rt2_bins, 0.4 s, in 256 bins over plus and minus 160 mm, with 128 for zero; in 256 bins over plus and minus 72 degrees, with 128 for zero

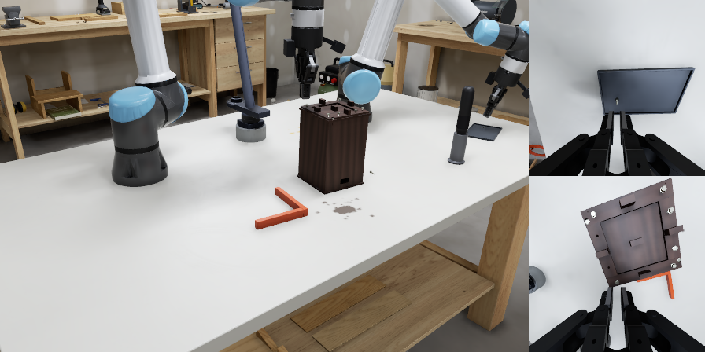R 344 -79 249, 0 0 -100, 90 -44 0, 11. L 431 702 70, -25 -8 -97, 28 -96 0, 9. Camera 1212 -871 544, -72 55 -42, 61 79 0

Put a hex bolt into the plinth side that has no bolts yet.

0 128 128 128 128 128 128 222 117 123 101 128 128 126 227
